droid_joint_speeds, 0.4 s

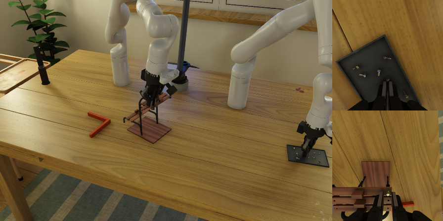R joints 43 48 -5 53 9 90 25, 481 49 211, -5 -19 -98, 95 -30 0, 14. L joints 112 -43 155 109 31 34 -46, 353 650 28, 0 0 -100, 93 -37 0, 2. Camera 1344 449 814, -77 -30 -57, -36 93 -1

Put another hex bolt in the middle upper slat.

[0.01, 0.00, 0.01, -0.16, -0.06, 0.14, -0.13, 0.84, -0.10, 0.10, -0.17, -0.03, -0.06, 0.21, 0.17, 1.00]
